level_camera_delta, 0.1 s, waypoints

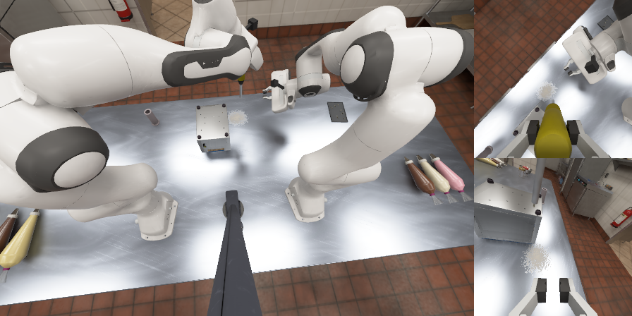R 143 694 640, -91 39 13, 0 -32 95, 15. L 18 468 598, 31 89 35, 75 0 -66, 32. Camera 889, 0 92 39, 100 0 0

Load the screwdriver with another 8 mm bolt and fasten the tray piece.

R543511505526486484495 L460505472501496499468
